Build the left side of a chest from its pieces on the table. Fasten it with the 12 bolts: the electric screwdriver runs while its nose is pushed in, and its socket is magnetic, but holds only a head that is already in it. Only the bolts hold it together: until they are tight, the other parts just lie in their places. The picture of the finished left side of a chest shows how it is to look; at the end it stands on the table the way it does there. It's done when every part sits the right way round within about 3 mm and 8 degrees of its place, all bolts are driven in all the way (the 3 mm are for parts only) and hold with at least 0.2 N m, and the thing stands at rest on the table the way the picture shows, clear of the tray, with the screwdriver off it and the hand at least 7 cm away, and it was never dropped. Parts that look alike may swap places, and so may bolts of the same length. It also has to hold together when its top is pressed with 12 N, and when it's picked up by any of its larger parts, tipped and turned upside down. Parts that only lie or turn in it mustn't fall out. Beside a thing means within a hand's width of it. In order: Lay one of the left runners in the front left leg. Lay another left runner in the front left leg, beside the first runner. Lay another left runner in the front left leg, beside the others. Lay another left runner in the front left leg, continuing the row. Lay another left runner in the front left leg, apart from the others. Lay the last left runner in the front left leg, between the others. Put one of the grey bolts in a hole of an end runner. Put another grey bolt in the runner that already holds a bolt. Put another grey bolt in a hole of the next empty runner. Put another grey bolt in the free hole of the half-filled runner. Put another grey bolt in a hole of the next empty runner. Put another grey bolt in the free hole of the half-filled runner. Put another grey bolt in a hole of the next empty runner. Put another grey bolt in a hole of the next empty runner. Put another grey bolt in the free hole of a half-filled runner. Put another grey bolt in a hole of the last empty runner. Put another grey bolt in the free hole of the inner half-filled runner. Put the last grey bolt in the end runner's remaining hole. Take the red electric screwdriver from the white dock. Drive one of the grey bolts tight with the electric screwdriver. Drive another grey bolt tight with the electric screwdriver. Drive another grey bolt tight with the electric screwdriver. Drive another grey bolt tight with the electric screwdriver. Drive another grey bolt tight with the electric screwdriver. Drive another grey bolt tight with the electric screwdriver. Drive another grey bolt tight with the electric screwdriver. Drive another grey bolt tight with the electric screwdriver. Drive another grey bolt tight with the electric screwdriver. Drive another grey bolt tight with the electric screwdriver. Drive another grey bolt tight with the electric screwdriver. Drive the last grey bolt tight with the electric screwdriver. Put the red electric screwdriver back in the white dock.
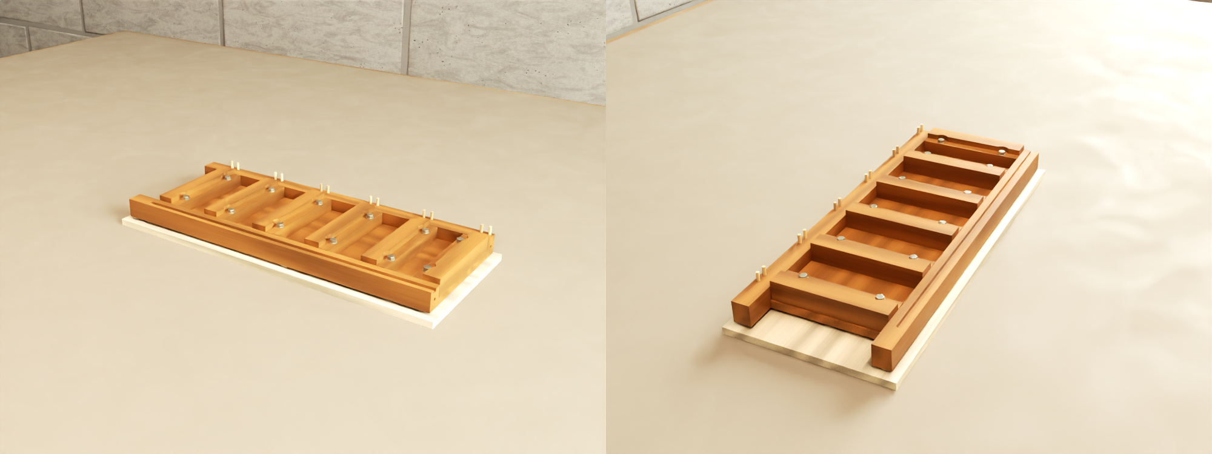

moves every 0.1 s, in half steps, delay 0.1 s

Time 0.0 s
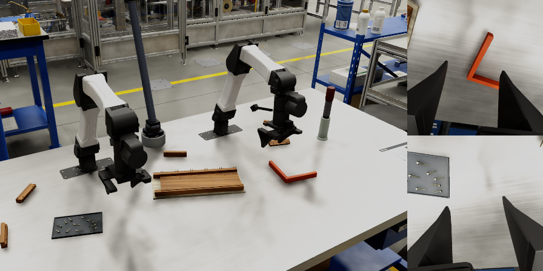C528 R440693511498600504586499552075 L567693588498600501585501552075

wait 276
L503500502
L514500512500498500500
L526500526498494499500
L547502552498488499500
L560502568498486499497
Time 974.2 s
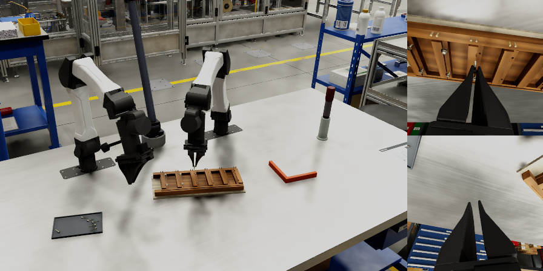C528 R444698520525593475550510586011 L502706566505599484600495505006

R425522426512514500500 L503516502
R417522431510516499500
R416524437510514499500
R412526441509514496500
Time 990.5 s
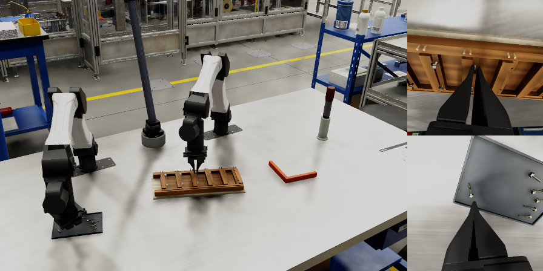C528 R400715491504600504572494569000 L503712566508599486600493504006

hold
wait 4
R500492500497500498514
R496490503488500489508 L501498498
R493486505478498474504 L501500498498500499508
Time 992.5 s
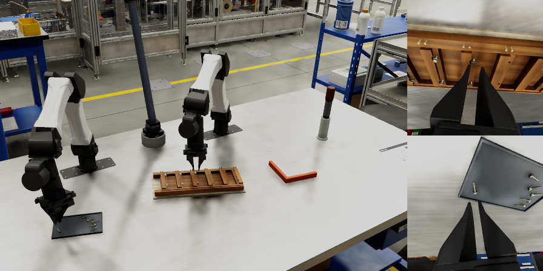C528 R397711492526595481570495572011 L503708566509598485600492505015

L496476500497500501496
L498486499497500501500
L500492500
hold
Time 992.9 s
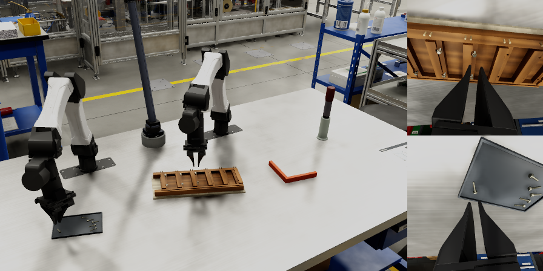C528 R398711492526595481570495572011 L503705566509598485600492505013

hold
hold
hold
hold
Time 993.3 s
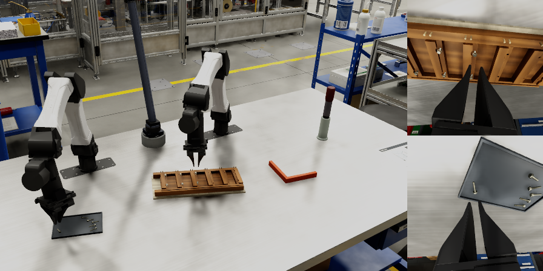C528 R398711492526595481570495572011 L503705566509598485600492505013

hold
hold
hold
hold
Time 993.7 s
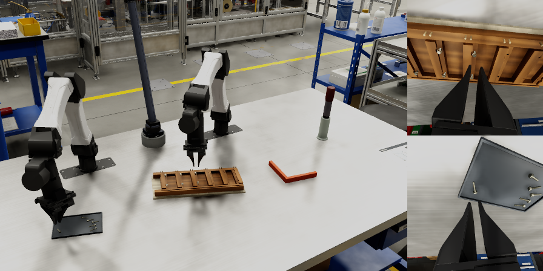C528 R398711492526595481570495572011 L503705566509598485600492505013

hold
hold
hold
hold
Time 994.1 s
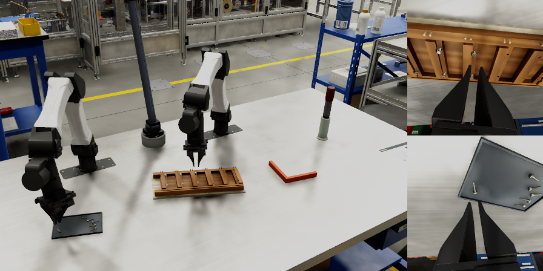C528 R398711492526595481570495572011 L503705566509598485600492505013

hold
hold
hold
hold
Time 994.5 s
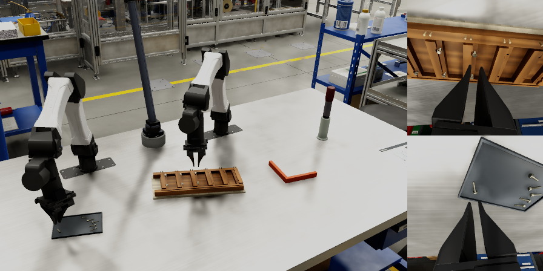C528 R398711492526595481570495572011 L503705566509598485600492505013

hold
hold
hold
hold
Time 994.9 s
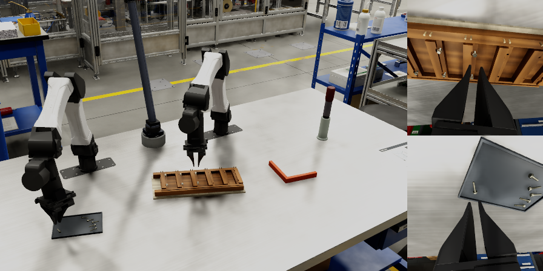C528 R398711492526595481570495572011 L503705566509598485600492505013

hold
hold
hold
hold
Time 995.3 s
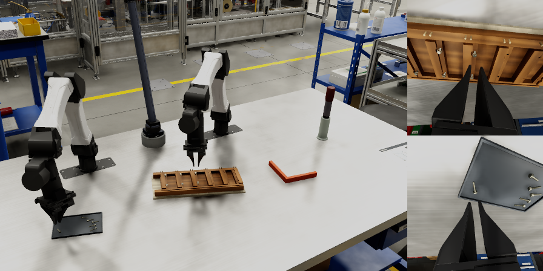C528 R398711492526595481570495572011 L503705566509598485600492505013

hold
hold
hold
hold
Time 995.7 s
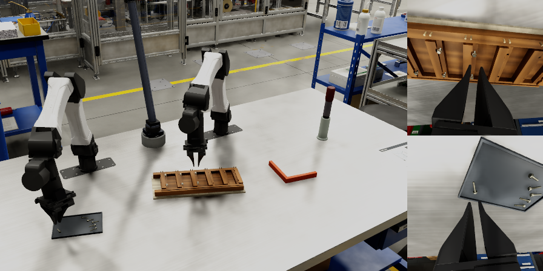C528 R398711492526595481570495572011 L503705566509598485600492505013

hold
hold
hold
hold
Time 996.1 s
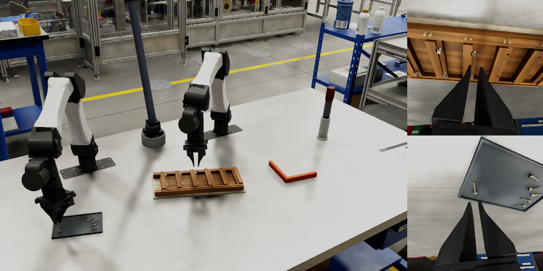C528 R398711492526595481570495572011 L503705566509598485600492505013

hold
hold
hold
hold
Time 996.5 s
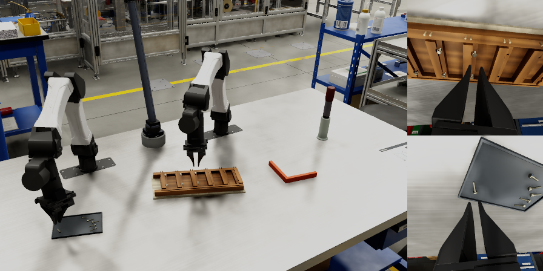C528 R398711492526595481570495572011 L503705566509598485600492505013

hold
hold
hold
hold
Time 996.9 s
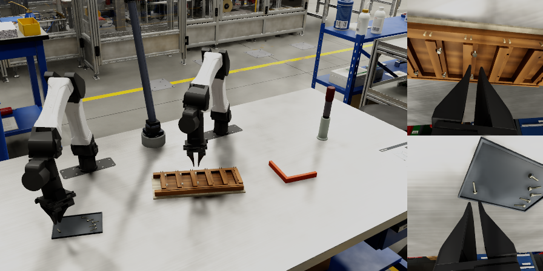C528 R398711492526595481570495572011 L503705566509598485600492505013

hold
hold
hold
R500498500497500496500
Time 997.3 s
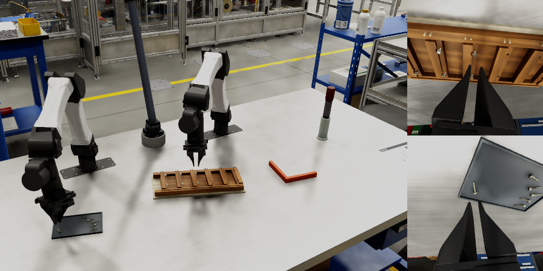C528 R398711492526595481570495572011 L503705566509598485600492505013

R502504501494502494500
R503510504490504490500
R503516506484504484500
R501520507480506482500
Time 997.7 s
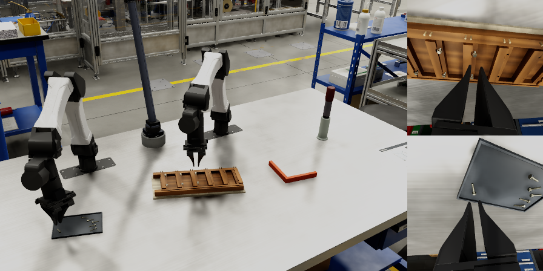C528 R398712493531592477570494571011 L503705566509598485600492505013

R501520507484506484500
R502518505488504489500
R501514503492502493500
R501512503
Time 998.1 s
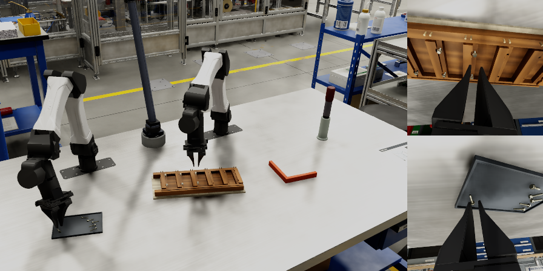C528 R398716494538587468572495569011 L503705566509598485600492505013

R501512503499500497500
R503514504
R502512505504500497500
R500510504
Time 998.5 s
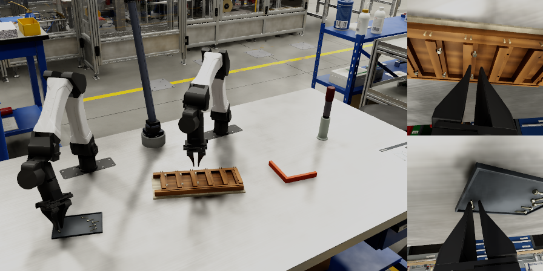C528 R398718494539586466572495569011 L503705566509598485600492505013

hold
hold
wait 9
R501508503503500499497
R502504501
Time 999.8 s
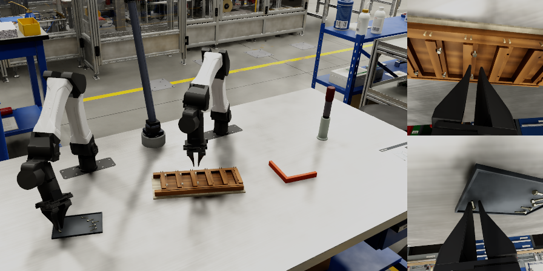C528 R398718494539586466572495569011 L503705566509598485600492505013

R502500501500500500500
R500500500500500500497
hold
hold
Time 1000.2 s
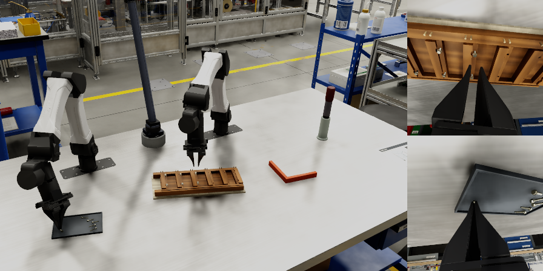C528 R398718494539586466572494569002 L503705566509598485600492505013

R503500499
hold
R500500500500500500504
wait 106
R501494498 L496498503500498504500
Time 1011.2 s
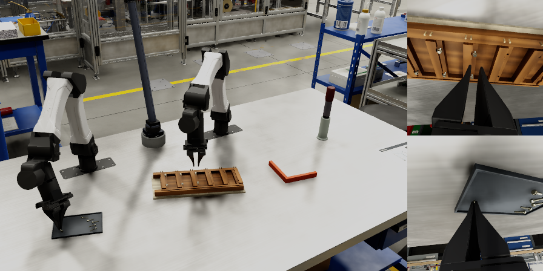C528 R398718494539586466572494569002 L503705566509598485600492505013

R501488498 L494502503502496508500
R503476499499500502500 L485504506503496515500
R507464499499498502500 L483504509504494521500
R525456500498496503500 L482502511506492526500
